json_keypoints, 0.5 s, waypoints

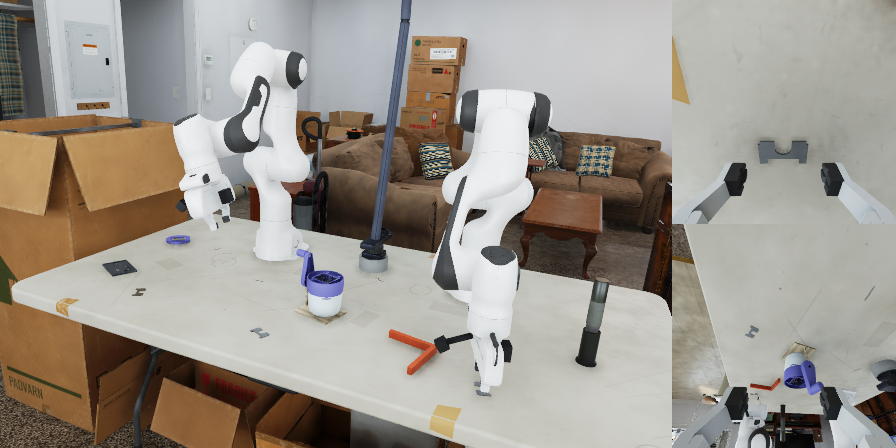R 515 -260 255, -7 30 -95, -98 -21 0, 62. L 565 467 35, 0 0 -100, -95 -33 0, 64. Camera 1617 576 662, -87 -39 -28, -42 91 4
{"right": {"points": [523.4, -296.0, 369.5, 555.5, -251.3, 255.2, 474.9, -268.2, 255.6]}, "left": {"points": [565.2, 467.4, 154.8, 525.0, 453.5, 35.0, 604.6, 480.9, 34.6]}}

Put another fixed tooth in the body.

{"left": {"points": [565.8, 466.5, 136.3, 525.8, 452.6, 16.4, 605.3, 480.1, 16.2]}}
